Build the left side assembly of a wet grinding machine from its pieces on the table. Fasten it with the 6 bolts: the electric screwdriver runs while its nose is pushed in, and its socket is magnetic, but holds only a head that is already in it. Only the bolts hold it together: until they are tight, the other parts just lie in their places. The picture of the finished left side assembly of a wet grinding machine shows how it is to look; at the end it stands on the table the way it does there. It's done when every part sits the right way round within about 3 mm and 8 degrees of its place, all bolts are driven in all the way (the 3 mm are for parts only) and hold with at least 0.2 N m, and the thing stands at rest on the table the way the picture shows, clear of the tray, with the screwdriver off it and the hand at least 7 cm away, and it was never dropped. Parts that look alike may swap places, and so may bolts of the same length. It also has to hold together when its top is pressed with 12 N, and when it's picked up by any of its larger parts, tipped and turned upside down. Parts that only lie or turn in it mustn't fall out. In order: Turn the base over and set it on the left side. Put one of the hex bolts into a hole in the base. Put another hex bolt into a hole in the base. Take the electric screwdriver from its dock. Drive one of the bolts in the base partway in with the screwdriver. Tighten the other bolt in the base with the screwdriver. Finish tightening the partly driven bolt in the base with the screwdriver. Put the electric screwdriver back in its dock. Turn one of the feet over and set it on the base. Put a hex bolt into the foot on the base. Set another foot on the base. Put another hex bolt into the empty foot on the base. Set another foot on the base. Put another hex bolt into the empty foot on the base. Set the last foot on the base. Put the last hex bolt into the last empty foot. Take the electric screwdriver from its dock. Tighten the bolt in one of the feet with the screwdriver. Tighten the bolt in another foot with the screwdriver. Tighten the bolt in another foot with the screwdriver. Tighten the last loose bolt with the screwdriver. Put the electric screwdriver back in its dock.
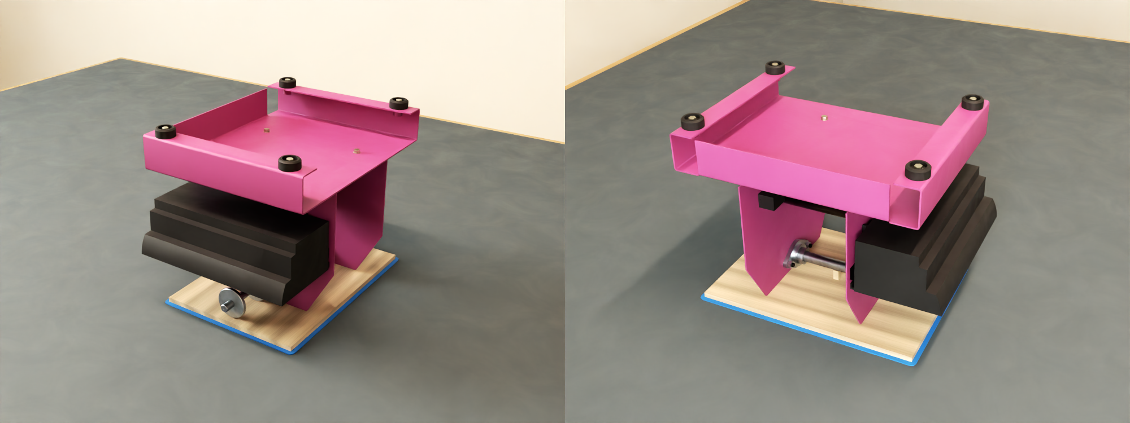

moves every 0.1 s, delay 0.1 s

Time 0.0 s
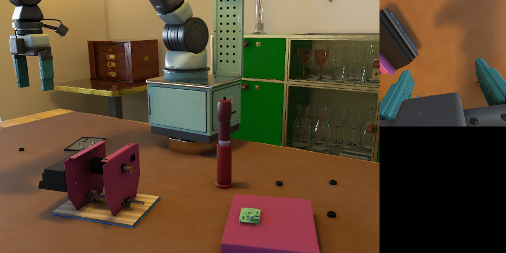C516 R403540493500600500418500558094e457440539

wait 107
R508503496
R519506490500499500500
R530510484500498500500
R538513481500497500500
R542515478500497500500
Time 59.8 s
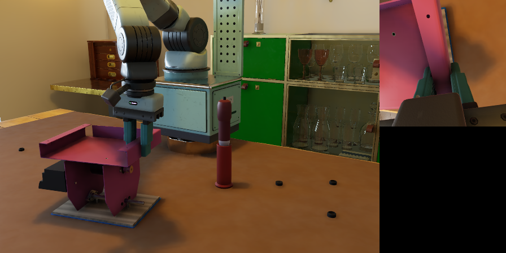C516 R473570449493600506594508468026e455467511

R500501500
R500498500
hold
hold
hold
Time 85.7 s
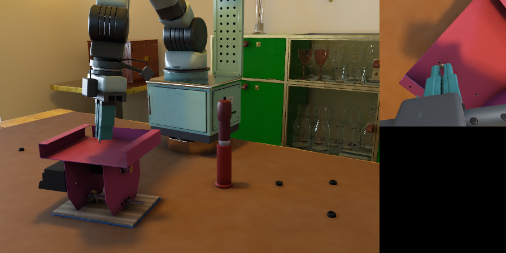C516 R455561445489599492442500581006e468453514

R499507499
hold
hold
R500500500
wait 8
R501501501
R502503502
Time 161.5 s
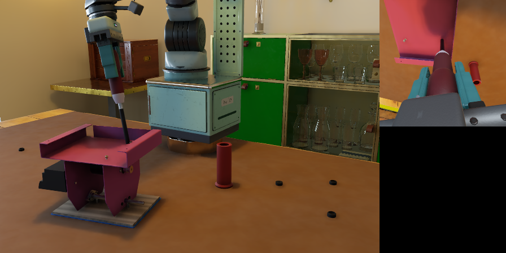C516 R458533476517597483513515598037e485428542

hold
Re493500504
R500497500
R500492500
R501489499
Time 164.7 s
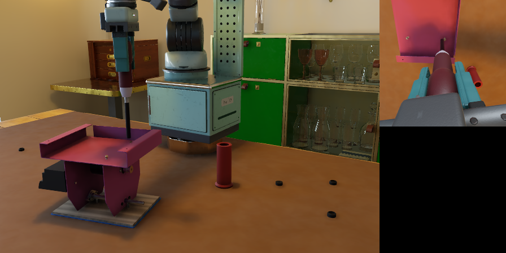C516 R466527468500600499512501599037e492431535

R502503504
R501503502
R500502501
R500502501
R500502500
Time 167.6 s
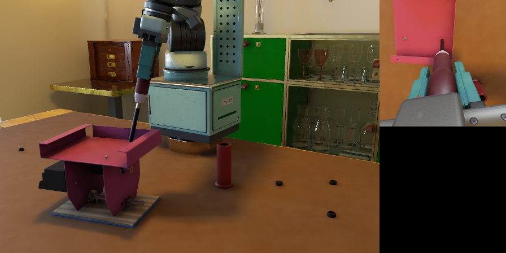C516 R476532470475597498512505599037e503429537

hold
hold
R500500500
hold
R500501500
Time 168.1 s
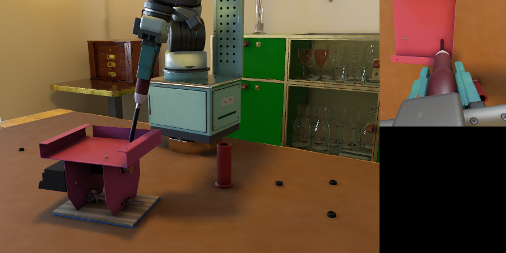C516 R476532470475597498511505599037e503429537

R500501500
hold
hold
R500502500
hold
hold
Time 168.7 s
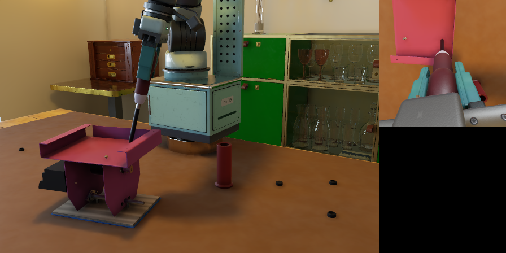C516 R476532470475597498511505599037e503429537

hold
R499501500500500498500
R495499500500500496500
R491499500500500493500
R489500500500500491500
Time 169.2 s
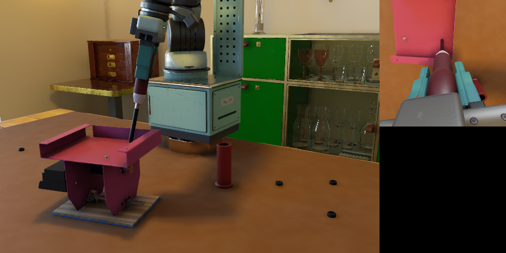C516 R475532470477597499512504599037e502429537

R489500500500500491500
R489500499501500492500
R488501499501500492500
R488501500500500492500
R489501500500500492500
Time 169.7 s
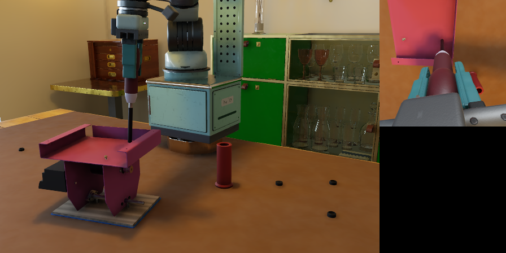C516 R468531469494600500512501599037e495430536

R494501500
hold
R500501500
hold
hold
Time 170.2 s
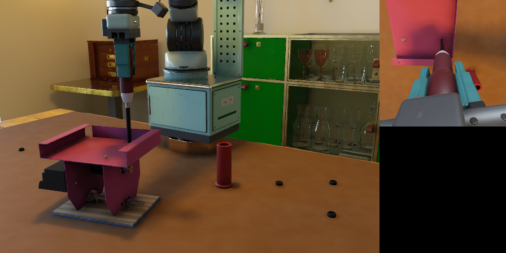C516 R466530469499600500512500599037e492431535

hold
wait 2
R502501499
R504501499
R503500500
R499500501
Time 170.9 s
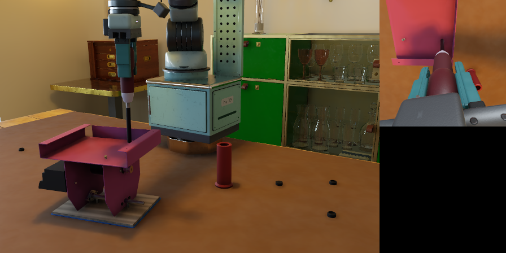C516 R466530469498600500512500599037e492431535

R496500502
R496500503
R498500501
R500500498
R502500496
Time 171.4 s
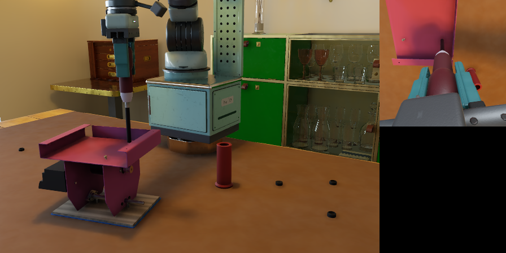C516 R465530470500600499512501599037e491430536

R503500495
R502500498
R501500502
R500500504
R499500505
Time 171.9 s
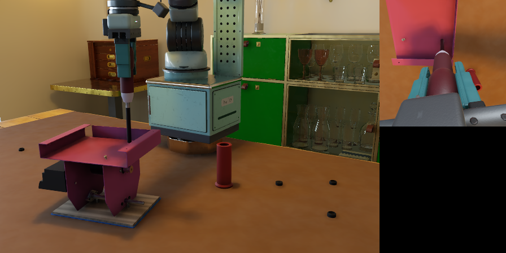C516 R466530469499600500512500599037e492431535

R499500503
R499500499
R498500496
R498500495
R500500497
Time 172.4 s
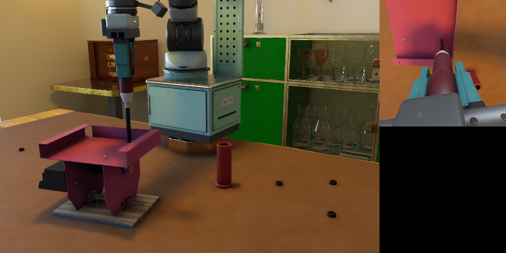C516 R465530469500600500512500599037e491431535

R502500500
R503500503
R504500503
R502500502
R498500500
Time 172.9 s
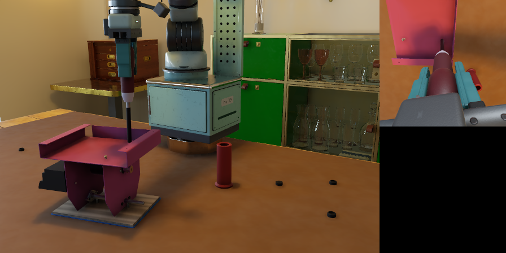C516 R466530470498600499512501599037e492430536

R495500499501500498500
R495500499
R498500499
R502500500
hold
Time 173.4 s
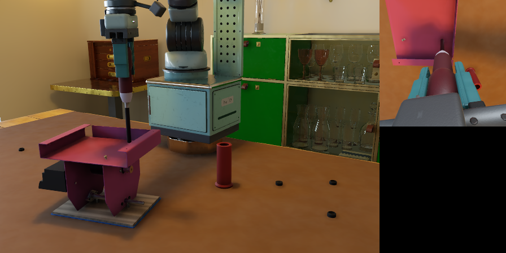C516 R465530469501600500512500599037e491431535

hold
hold
hold
hold
hold
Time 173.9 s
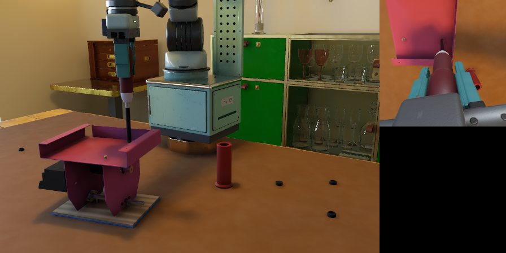C516 R466530469500600500512500599037e491431535

R502500500
R504500501
R504500501
R500500501
R497500501
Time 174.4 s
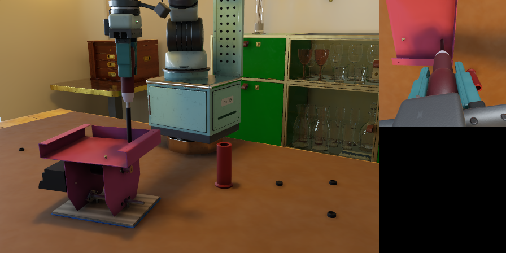C516 R466530469498600500512501599037e492430535

R494500501
hold
R500500499
R503500497
R504500497
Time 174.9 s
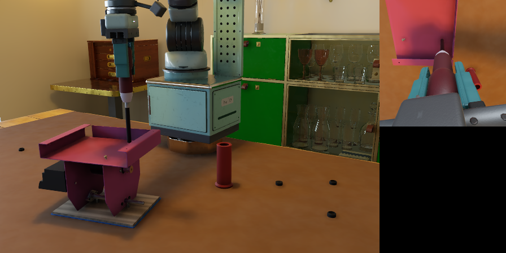C516 R465530469500600500512500599037e491431535

R504500498
R501500501
R499500503
R497500505
hold
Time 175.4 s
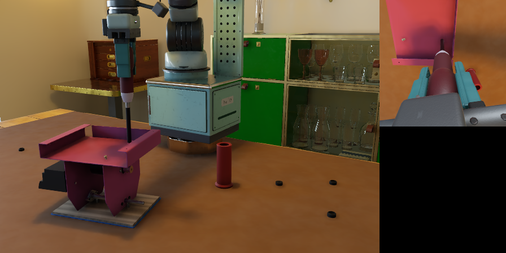C516 R466530470499600499512501599037e492431535

R499500500
R500500496
R500500494
R501500496
R502500500
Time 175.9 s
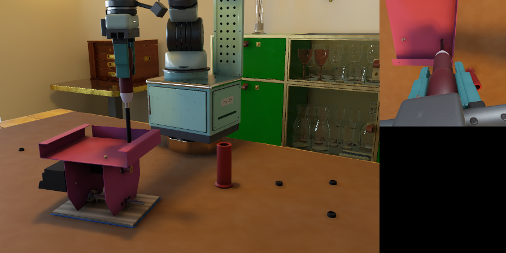C516 R465530469500600501512499599037e491431534

R502500503
R502500505
R501500504
R499500501
R497500498
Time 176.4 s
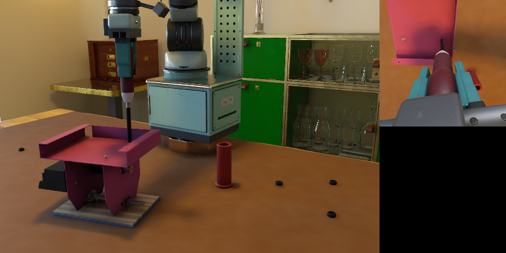C516 R466530470499600499512501599037e492430536

R496500496
hold
R500500500
R502500501
R502500501
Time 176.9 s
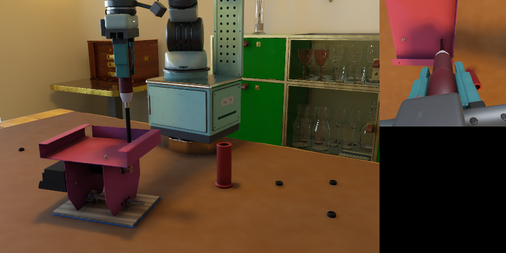C516 R465530469500600500512500599037e491431534

hold
hold
hold
Re496500501
hold
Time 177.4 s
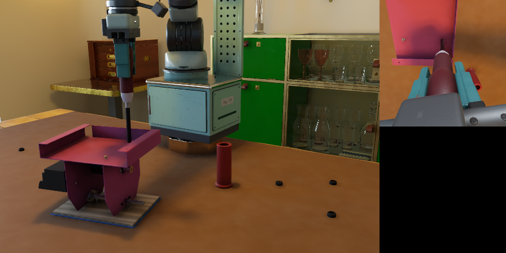C516 R466530469499600500512500599037e492431535

R500501500
R500503500
hold
hold
hold
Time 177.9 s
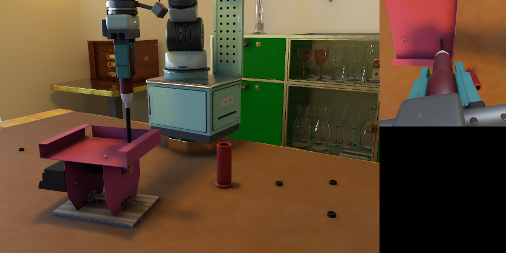C516 R466531469500600500512500599037e491431535

R500503500
hold
hold
R501503500
hold
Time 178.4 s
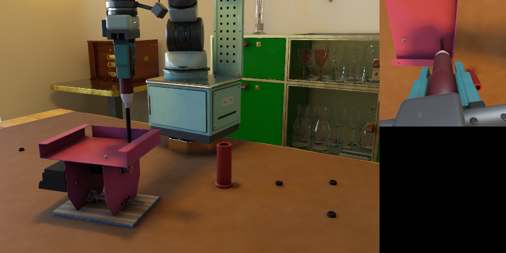C516 R466531469500600500512500599037e490431535

hold
R500503501
hold
hold
R500503500
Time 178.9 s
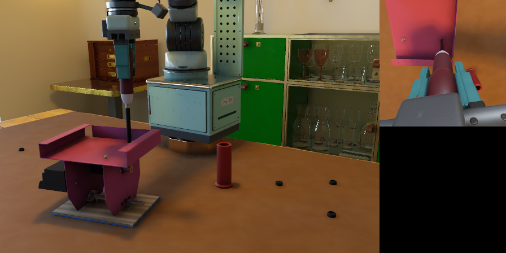C516 R466531469500600500512500599037e491431535

hold
hold
hold
hold
R500504500
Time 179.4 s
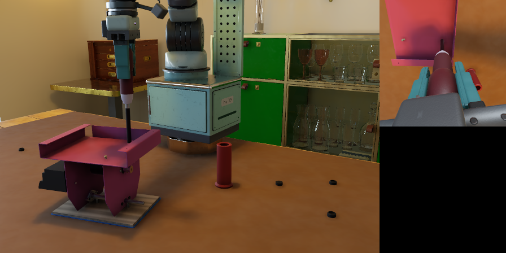C516 R466531469500600500512500599037e490431535

hold
hold
hold
hold
hold
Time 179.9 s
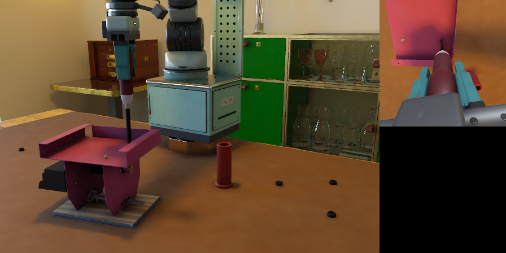C516 R466532469500600500512500599037e490431535

R501501500
R501498500
R501495501
R500495501
R500493500
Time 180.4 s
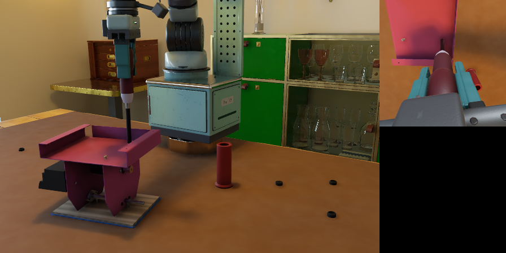C516 R466531469499600500512500599037e491431535

R499495500
R500497500
R500498500
hold
hold
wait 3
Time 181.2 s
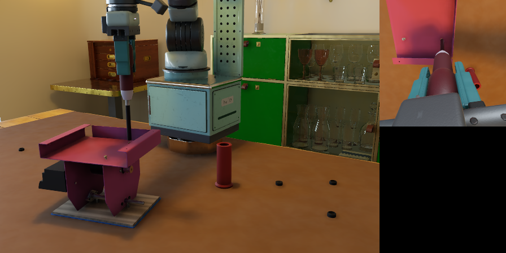C516 R466529469500600500512500599037e491430536

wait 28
R500498499
R498493495
R496489488
R491490477
R488493466
R486496461
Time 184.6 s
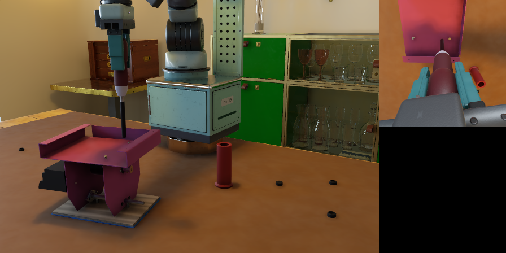C516 R464526464500600500512500599037e490432533

R486498460
R488497464
R490497469
R493500480
R496504490
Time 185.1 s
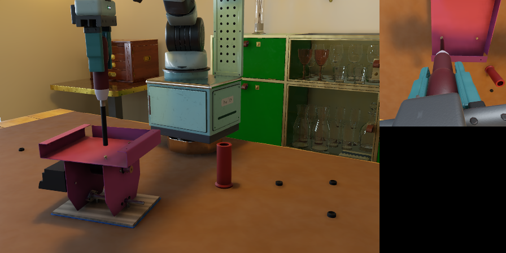C516 R457524443500600500512500599037e485444517

R498504496
R499502498
R500500499
hold
hold
hold
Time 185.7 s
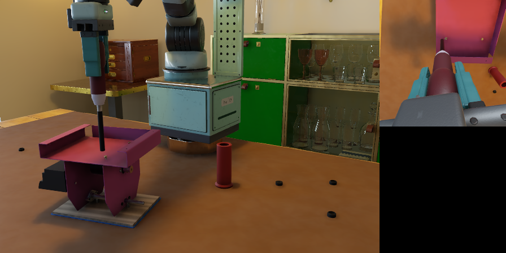C516 R456526441500600500512500599037e484447514

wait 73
R501501502
R501502504
R500502504
R499501504
R500502504
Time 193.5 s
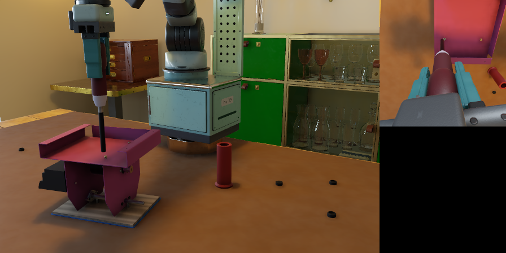C516 R456527442500600500512500599037e484446515

R500503504
R500503503
R500503502
R500503500
R501502499
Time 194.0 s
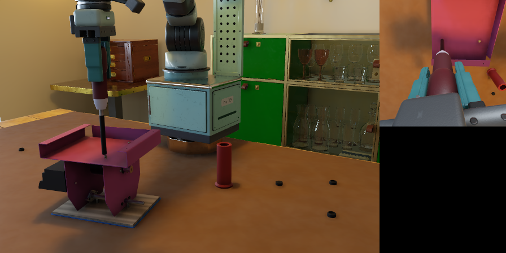C516 R456529444500600500512500599037e484445516

R500501499
R500501499
R500502500
R500499500
hold
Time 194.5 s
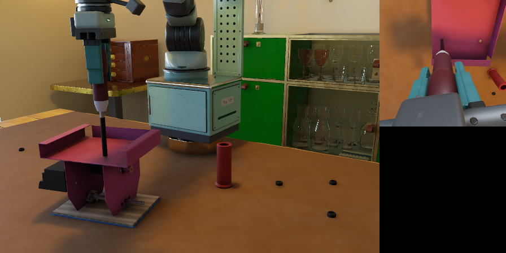C516 R456530443500600500512500599037e484446516

hold
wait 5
R499500500
R499501498501500499500
R497502492505500498500
R495502487508500497500
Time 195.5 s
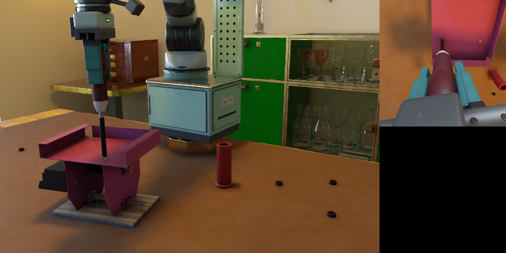C516 R456530443500600500512500599037e484446515

R493502485510500496500
R494502485510500496500
R494502486508500497500
R495501489507500498500
R497501494
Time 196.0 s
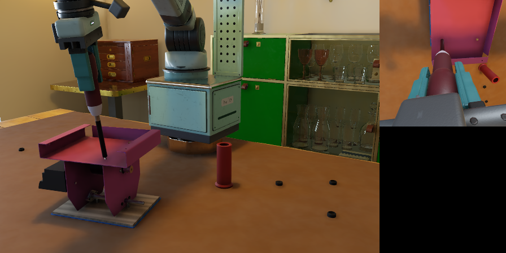C516 R453531436507598519511480597037e477467501

R499500498500499500500
R500499500
hold
hold
R500499499
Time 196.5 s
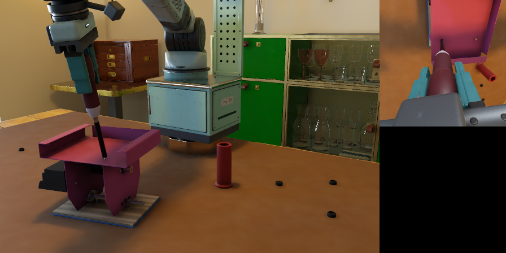C516 R453531435509597523511477597037e475473498

hold
hold
R500500499
R500501499
hold
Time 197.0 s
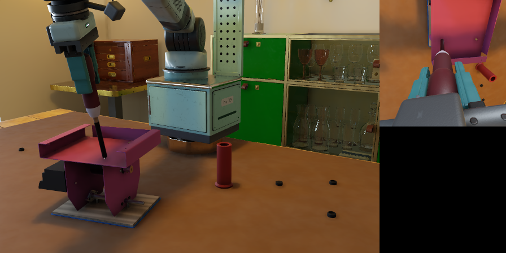C516 R453531435509597523510476597037e475473498

hold
R499502500
hold
hold
R500501499
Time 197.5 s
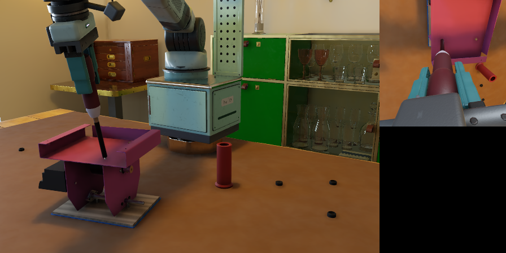C516 R453532435509597523510476597037e475473498

hold
hold
hold
R499502499500500500500
R498502498501501499500
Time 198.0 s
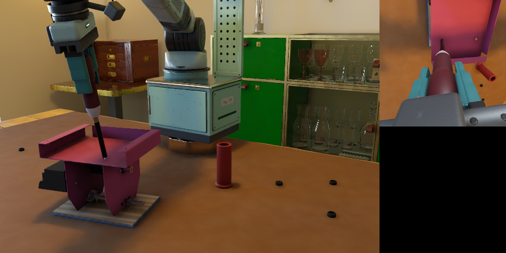C516 R453531435509597523510476597037e475473498

R500501497502500501500
R506501497502499505500
R509501498501499507500
R506500500499499506500
R503499504496500504500
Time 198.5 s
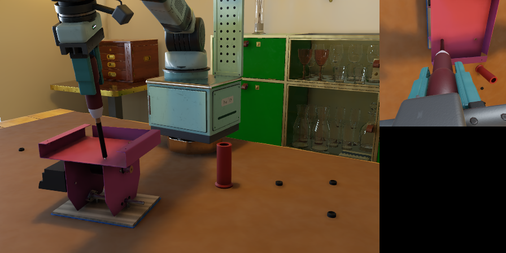C516 R455532434503597526511474596037e477476496

R499499508492500501500
R496499509491500497500
R492500506493501494500
R490502502496501492500
R489502497500501491500
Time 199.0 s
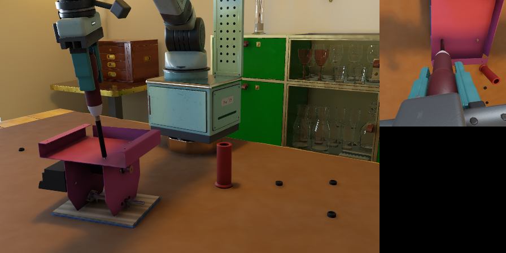C516 R454531437506598516511483598037e479462503

R491502493503500493500
R496502492505500496500
R501501493505500500500
R506500495503499504500
R507499497501499506500
